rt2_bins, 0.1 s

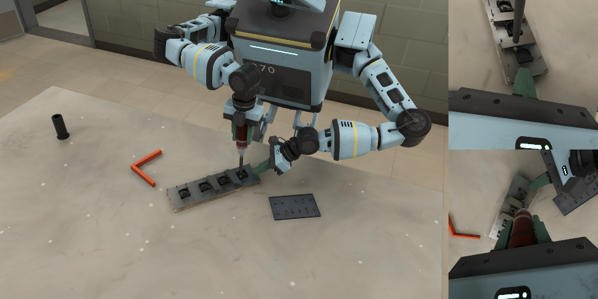R 484 18 196, 1 -1 -100, -1 100 -1, 37. L 442 60 37, 27 -69 -67, -93 -36 0, 0. Base. Camera 1352 357 921, -70 -32 -64, -42 91 0

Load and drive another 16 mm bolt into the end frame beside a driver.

0 126 128 132 130 128 127 193 128 136 135 135 124 121 220 128 128 128
